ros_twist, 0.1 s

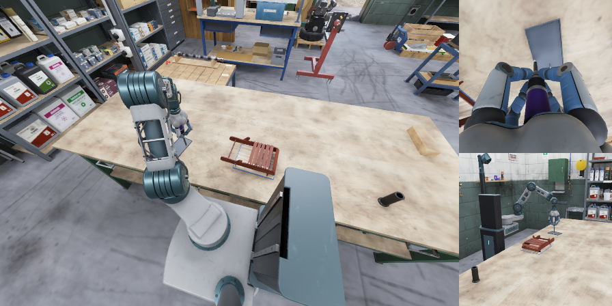R 382 -430 125, 2 0 -100, 31 -95 0, 20, tips 0 -19 155, 19 0 155, 0 20 155, -19 0 154. Base. Head -75 54. Camera -41 92 775, 15 -57 -81, -97 -26 0

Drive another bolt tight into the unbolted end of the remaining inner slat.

twist: {linear: {x: -0.022, y: -0.010, z: 0.007}, angular: {x: 0.00, y: 0.00, z: 0.00}}
gripper: {position: 0.005}
thumb: {thumb_x: 0.000, thumb_y: 0.000, thumb_z: 0.000}
index: {index_x: 0.000, index_y: 0.000, index_z: 0.000}
middle: {middle_x: 0.000, middle_y: 0.000, middle_z: 0.000}
ring: {ring_x: 0.000, ring_y: 0.000, ring_z: 0.000}
cmd_vel: {linear: {x: 0.000, y: 0.000}, angular: {z: 0.00}}
head: {pan: 0.00, tilt: 0.00}
